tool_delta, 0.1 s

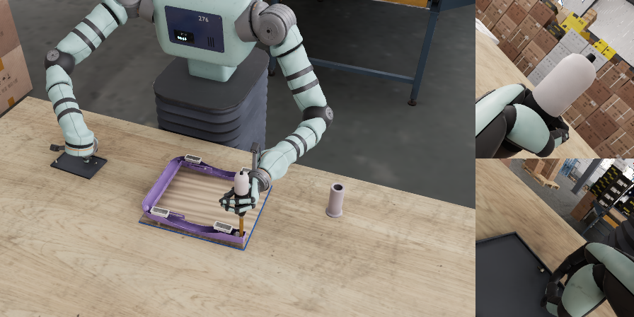R -462 1124 1333, -16 98 12, 18 -9 98, 0, tips 15 32 90, 16 43 92, 5 37 55. L -28 955 966, -92 -1 -40, -40 -3 92, 0, tips 13 -31 102, 17 -36 103, 4 -35 101. Base. Camera 1132, 0 64 77, 100 -1 0

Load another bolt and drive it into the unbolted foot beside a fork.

R500500499t501511494i502490494m500500500 L500500500500500500500t507483493i498521487m500500500
